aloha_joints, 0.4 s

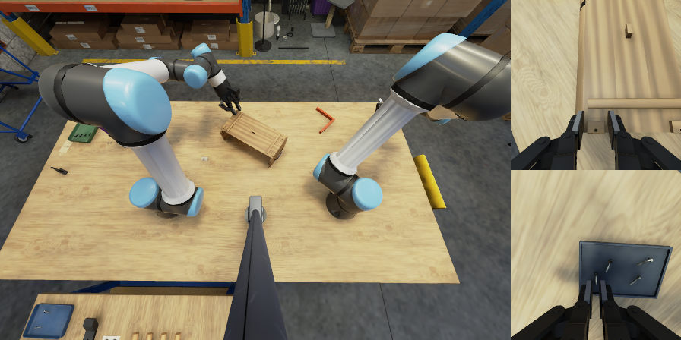R joints -44 24 109 131 89 15, 548 -705 40, -2 4 -100, -86 -51 0, 8. L joints 8 16 105 107 63 62, 522 107 141, -27 -43 -86, -84 54 -1, 30. Camera -103 0 839, 38 0 -93, 1 -100 0
[0.143, 0.281, 1.825, 1.866, 1.097, 1.078, 0.35, -0.774, 0.417, 1.905, 2.279, 1.559, 0.263, 0.10]

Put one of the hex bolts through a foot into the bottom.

[0.143, 0.281, 1.825, 1.866, 1.097, 1.078, 0.35, -0.772, 0.424, 1.917, 2.298, 1.559, 0.258, 0.11]
